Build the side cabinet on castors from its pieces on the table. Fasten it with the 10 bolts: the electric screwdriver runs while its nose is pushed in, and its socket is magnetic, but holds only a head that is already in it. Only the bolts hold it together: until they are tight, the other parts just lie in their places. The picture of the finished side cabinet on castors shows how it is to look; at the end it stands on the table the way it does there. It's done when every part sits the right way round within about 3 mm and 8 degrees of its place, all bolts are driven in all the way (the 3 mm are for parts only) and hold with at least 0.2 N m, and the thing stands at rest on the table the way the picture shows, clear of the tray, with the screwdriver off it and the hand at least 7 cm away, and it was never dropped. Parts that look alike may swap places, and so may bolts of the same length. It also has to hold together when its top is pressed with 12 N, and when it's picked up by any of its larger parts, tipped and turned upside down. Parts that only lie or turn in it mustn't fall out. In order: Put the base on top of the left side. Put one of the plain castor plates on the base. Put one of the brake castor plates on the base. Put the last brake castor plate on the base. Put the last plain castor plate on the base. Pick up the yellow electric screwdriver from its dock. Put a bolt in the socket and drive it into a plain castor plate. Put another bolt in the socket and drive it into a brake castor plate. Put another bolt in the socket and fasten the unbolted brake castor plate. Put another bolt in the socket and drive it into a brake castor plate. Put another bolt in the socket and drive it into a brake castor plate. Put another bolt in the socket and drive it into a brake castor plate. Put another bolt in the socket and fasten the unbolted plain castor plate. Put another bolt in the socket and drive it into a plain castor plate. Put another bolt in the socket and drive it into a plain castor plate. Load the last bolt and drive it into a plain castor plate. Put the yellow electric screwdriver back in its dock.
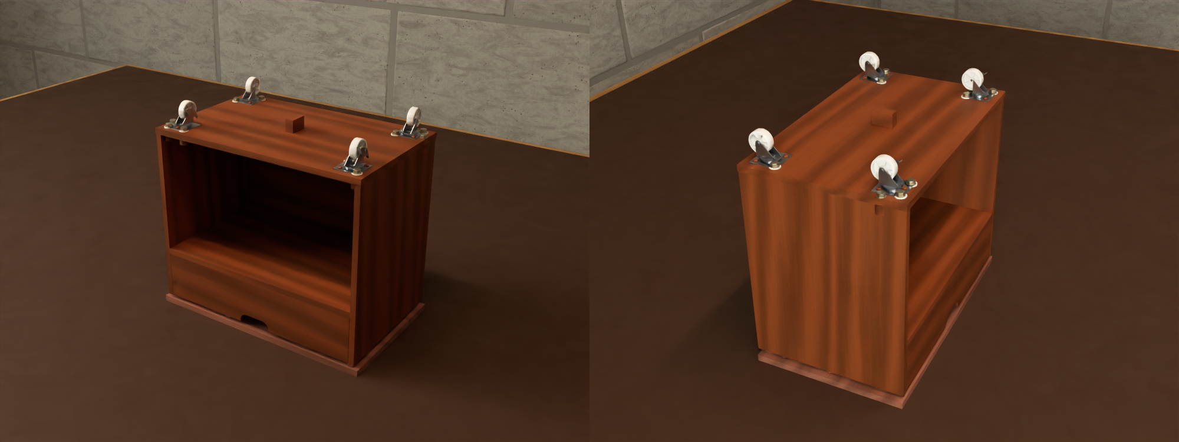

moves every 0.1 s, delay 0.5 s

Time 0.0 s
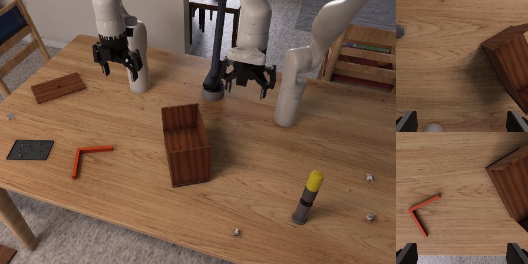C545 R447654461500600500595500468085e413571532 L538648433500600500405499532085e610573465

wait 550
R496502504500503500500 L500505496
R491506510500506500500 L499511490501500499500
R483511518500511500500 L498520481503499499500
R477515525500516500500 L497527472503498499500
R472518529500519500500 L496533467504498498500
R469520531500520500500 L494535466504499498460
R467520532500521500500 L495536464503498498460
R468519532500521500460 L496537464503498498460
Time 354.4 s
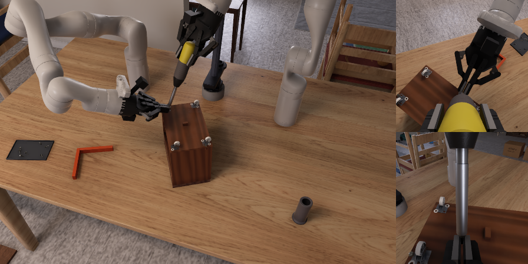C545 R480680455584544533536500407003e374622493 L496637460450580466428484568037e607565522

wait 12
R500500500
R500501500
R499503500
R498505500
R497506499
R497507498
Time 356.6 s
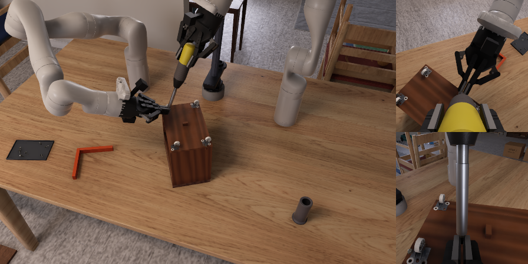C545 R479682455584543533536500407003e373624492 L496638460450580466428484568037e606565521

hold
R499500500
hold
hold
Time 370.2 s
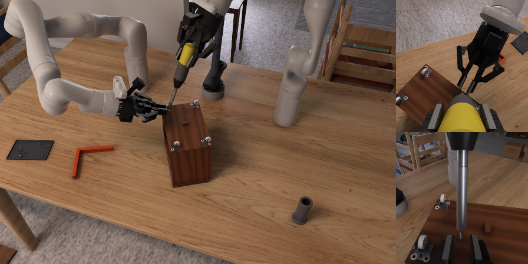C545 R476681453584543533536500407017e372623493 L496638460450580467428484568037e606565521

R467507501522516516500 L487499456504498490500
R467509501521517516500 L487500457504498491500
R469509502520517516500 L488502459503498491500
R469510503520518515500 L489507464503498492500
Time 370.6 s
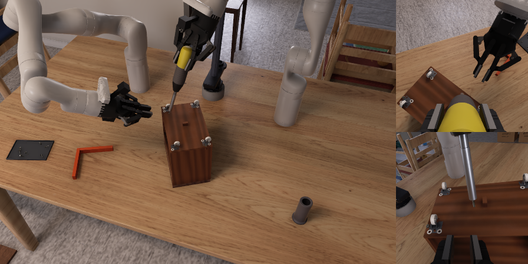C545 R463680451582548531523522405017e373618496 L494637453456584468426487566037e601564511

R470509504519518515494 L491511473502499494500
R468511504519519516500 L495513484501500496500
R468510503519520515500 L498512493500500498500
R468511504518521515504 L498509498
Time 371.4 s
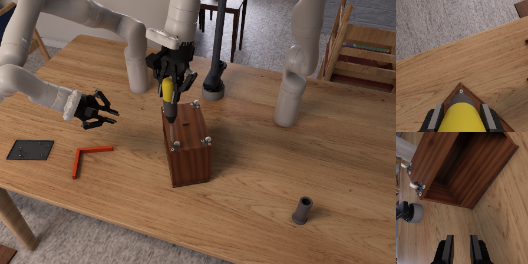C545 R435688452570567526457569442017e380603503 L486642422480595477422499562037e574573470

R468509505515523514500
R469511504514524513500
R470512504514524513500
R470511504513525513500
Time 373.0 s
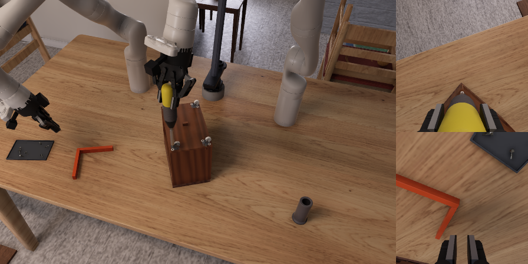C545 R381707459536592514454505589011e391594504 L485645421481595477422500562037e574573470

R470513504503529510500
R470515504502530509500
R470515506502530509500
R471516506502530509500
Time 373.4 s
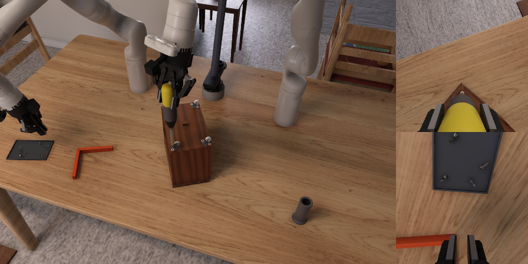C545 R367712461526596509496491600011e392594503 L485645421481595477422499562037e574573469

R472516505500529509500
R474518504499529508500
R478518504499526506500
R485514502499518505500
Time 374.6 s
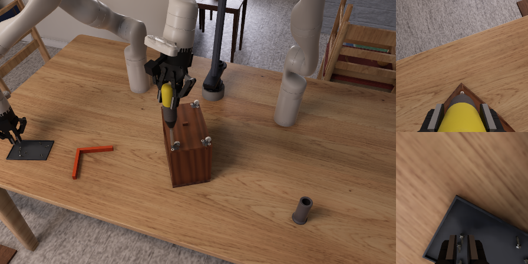C545 R337730466500600500589500546011e392602494 L485645421481595477422500562037e574573470

hold
hold
hold
hold
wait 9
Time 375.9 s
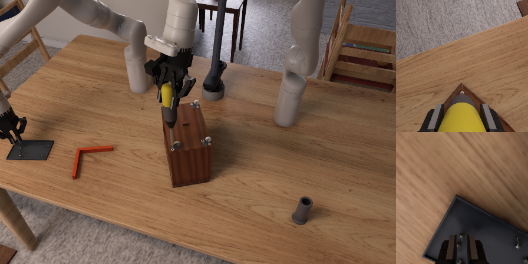C545 R337729465500600500588500547011e393601494 L485645421481595477422499562037e574573469

hold
hold
hold
hold
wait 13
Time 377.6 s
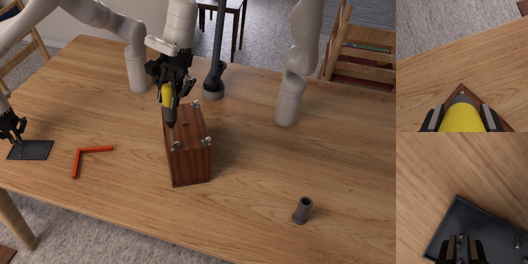C545 R337729465500600500588500547011e393601494 L485645421481595477422499562037e574573469

hold
hold
hold
hold
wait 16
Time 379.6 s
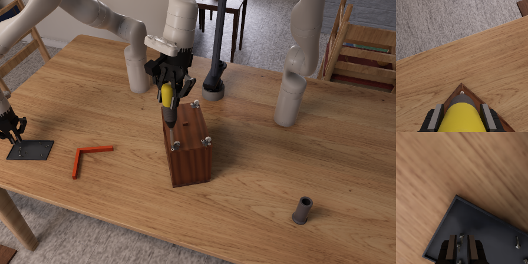C545 R337729465500600500588500547011e393601494 L485645421481595477422499562037e574573470

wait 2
R500502500 L500499500
R500504500 L499500500
R500508501500501500500 L499502500
R500511500 L499505500
R500512500 L500506500
R501511500 L500505500
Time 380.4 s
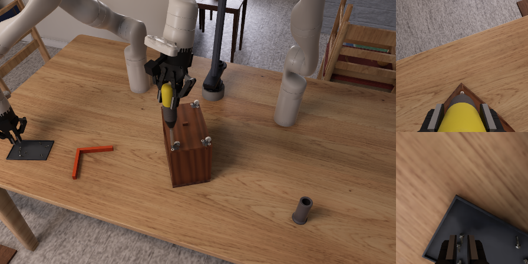C545 R337729465500600500588500547011e393601494 L485645421481595477422499562037e574573470

R500508501 L500503500
R500506500 L500501500
hold
R500501500
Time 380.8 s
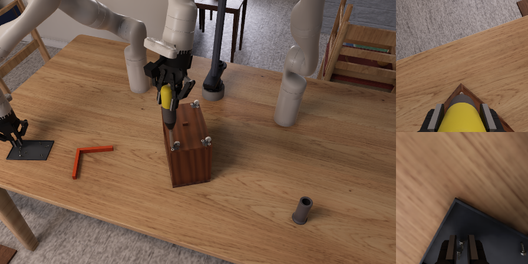C545 R337733466500600500589500546011e392603493 L485646421481595477422500562037e573573469

R500501500500500500495
R500501500500500500495
R500501500500500500495
hold
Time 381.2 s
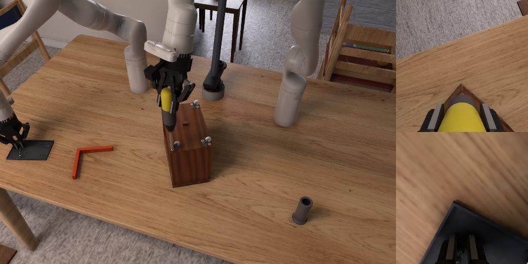C545 R337736466500600500589500546011e390605492 L485648421481595477422499562037e574573469

hold
hold
hold
hold
hold
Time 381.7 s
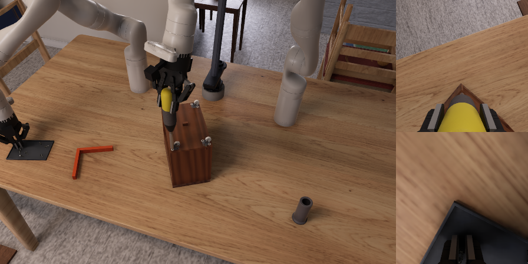C545 R337736466500600500589500546006e390605492 L485648421481595477422499562037e574573469

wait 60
R500500500 L500499500
R500498500 L500500500
R502496501500499500500 L501502500
R504494501500496500500 L502503500
R509495501500492500500 L502502500
R514498502500490500500 L501503500
R516499502500489500500 L500503500
R515499501500488500500 L500504500
R512501501500490500500
R509503501500493500500 L500504500
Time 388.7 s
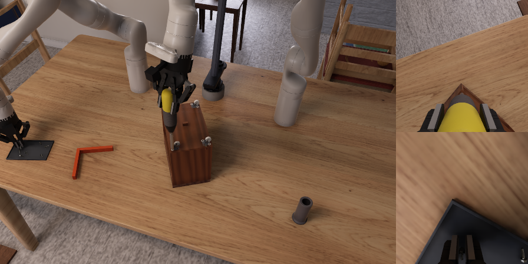C545 R338735466500600500587500550006e391604493 L485649421480595477422499562037e574573469

R505504501
R502505500500499500500 L500504500
R500504500 L500504500
R500502501
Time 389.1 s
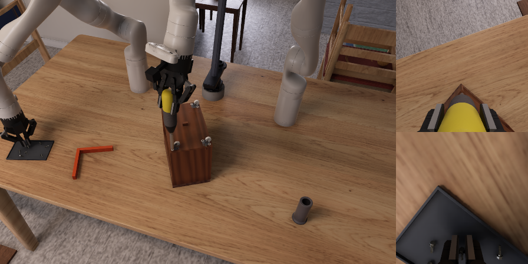C545 R345735467500600500577500563006e394600495 L485649421480595476422499562037e574573469

hold
hold
hold
hold
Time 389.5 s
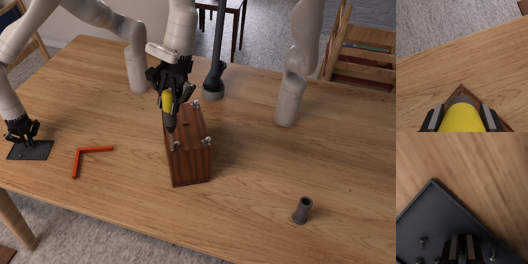C545 R347736467500600500574500567006e394600495 L485649421480595476422499562037e574573469

hold
hold
hold
hold
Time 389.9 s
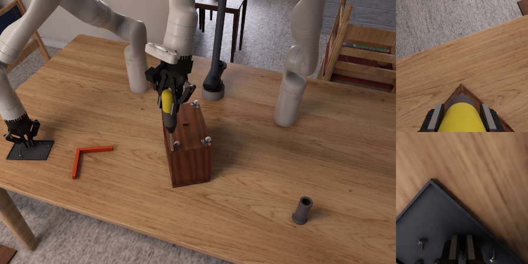C545 R347736467500600500574500567006e394600495 L485650421481595476422499562037e574573469

hold
hold
hold
hold
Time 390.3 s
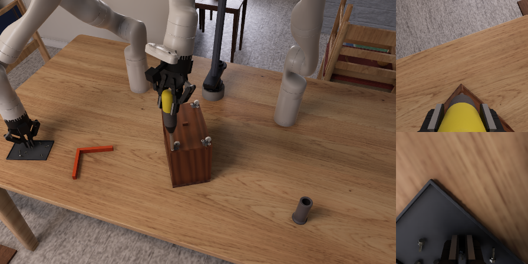C545 R347736467500600500574500567006e394600495 L485650421481595476422499562037e574573469

hold
hold
hold
hold
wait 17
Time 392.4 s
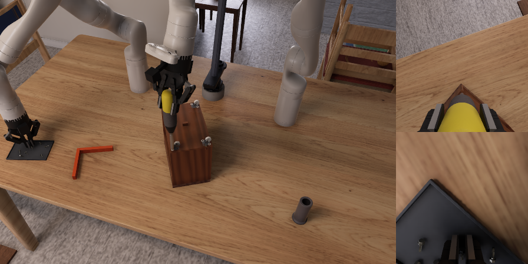C545 R347736467500600500574500567006e394600495 L485650421481595476422499562037e574573469

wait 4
R500501500500500500504
hold
hold
hold
R500500500
R500498500
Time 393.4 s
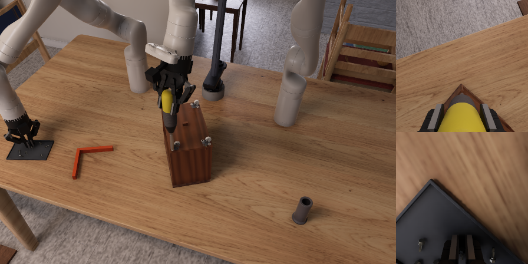C545 R347736467500600500574500567006e394600495 L485650421481595476422499562037e574573469

R501494499500500500497
R503488496
R506484492500500500503
R508487490 L501503500
R508492490
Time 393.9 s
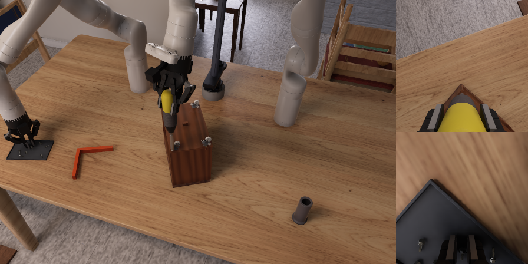C545 R347736467500600500574500567011e394600495 L485650421481595476422499562037e574573469

R505497494500500500496
R501498498
hold
R500500499500500500505
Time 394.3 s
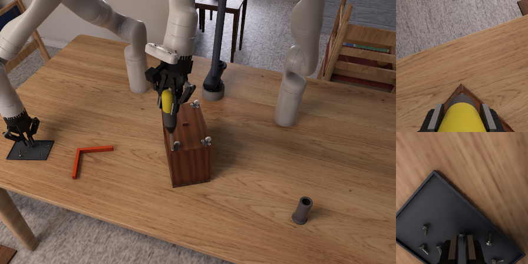C545 R348732466500600500574500567008e396597495 L485650421481595476422499562037e574573469

R500501500500500500514
hold
R500500500500500500497
R500500500
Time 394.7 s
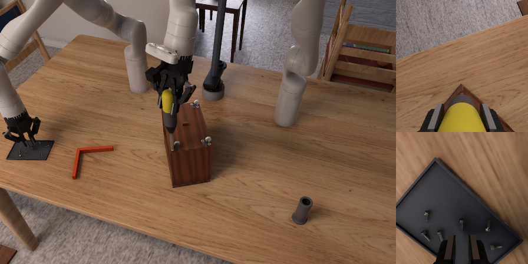C545 R350730463500600500574500567008e399597495 L485650421480595476422499562037e574573469

hold
hold
hold
hold
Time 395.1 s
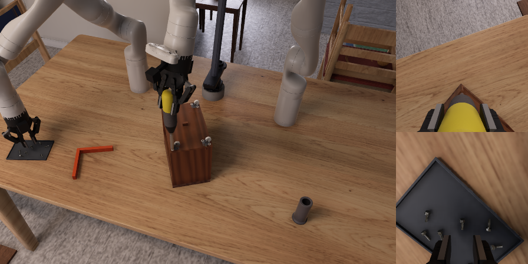C545 R350730463500600500574500567023e399597495 L485650421480595476422499562037e574573469

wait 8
R500502500
R500505500
R500509500500501500500
R500512501500502500500
R500512501
R499510501500501500500
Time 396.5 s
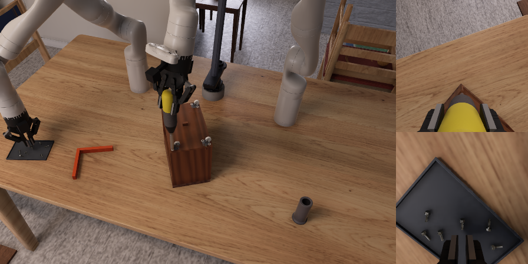C545 R350730463500600500574500567008e399597495 L485650421480595476422499562037e574573469

R499507500
R500505500
hold
R501503499500500500495
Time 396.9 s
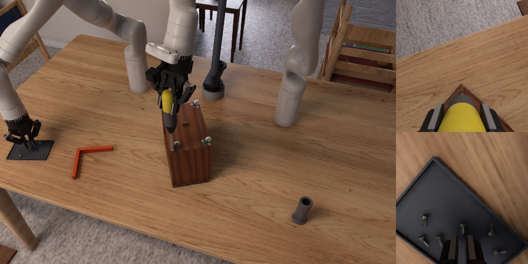C545 R350733463500600500575500566008e398598494 L485650421480595476422499562037e574573469

hold
hold
hold
hold
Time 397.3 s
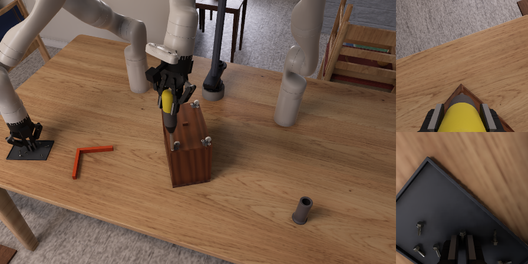C545 R350736463500600500576500565008e397600493 L485650421480595476422499562037e574573469

hold
hold
hold
hold
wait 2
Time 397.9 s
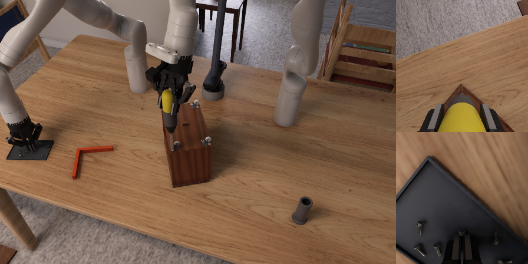C545 R350736463500600500576500565002e397600492 L485650421480595476422499562037e574573469

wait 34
R501502500
R501499501 L500503500
R501495501
R502486500500497499500 L500504500
R505478498499494499500
R512474497498487498500
R521473497498479496500
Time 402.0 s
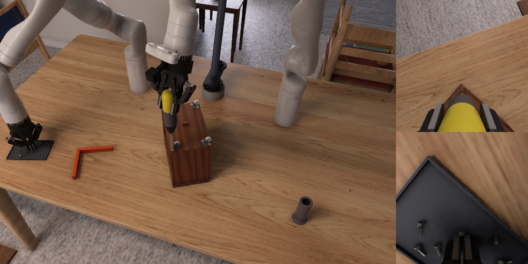C545 R350736463500600500576500565002e397600492 L485650421480595476422499562037e574573469

R528473495496474495500 L500504500
R534477495495471495500
R538480494494471495500 L500504500
R539481492493471495500e501485524 L500504500
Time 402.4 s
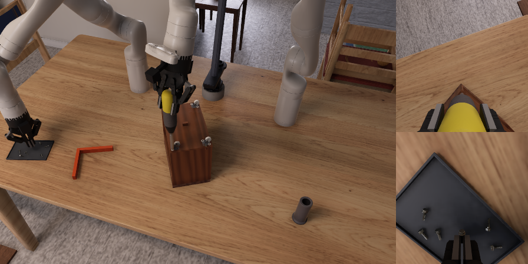C545 R352730463501600499571500570002e398597495 L485650421481595476422499562037e574573469

R539482492492471495500
R541483493492471496500 L500505500
R541483493491471497500
R540484493491471497500
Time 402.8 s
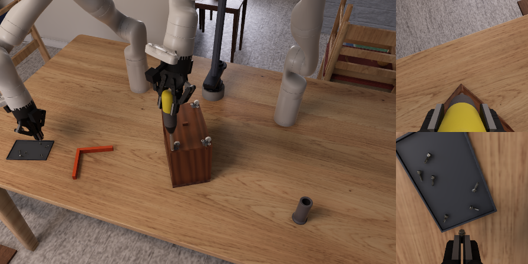C545 R365719461509599495538501593002e401588504 L485650421481595476422499562037e574573469

R539484493490471497500
R539483492489472497500
R539484492488473497500 L501504500
R540486492488473498500 L501505500
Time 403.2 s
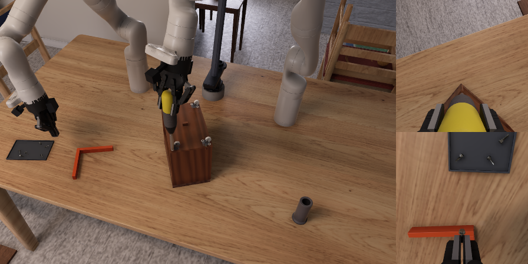C545 R383711458518598489495512599002e402582514 L485650421481595476422499562037e574573469

R540487493488473499500
R539488492487474499500
R539488492486474499500
R540488493486474499500
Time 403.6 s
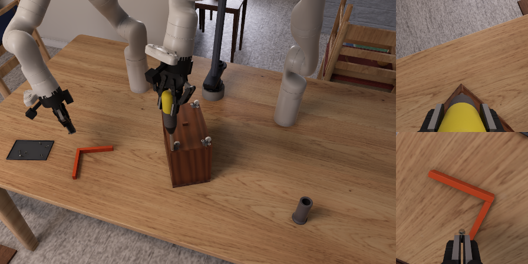C545 R400704455528595484455527585002e404578521 L485650421481595476422499562037e574573469

R540488493485475500500 L500505500
R539488492484475501500
R540488491483475501500
R542488491483475501500
